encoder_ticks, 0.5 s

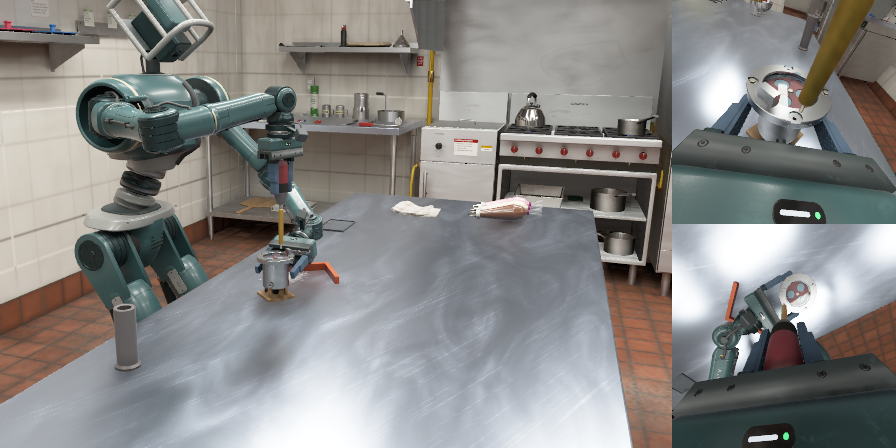R joints 88 37 -78 99 -91 101 -100, 471 -153 259, 2 -1 -100, -33 -95 0, 36. L joints 50 1 -76 51 -49 42 -94, 473 -189 64, -7 -95 -30, -100 7 0, 84. Torso joints 402. Base. Camera 1095 -1598 553, -31 92 -24, 95 32 1
3046,2470,1163,3172,1013,3196,912,36,2613,2064,1188,2630,1492,2527,976,84,402,0,0,2048

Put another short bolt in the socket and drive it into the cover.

3047,2470,1164,3172,1014,3197,912,0,2611,2046,1190,2607,1492,2528,967,44,402,0,0,2048
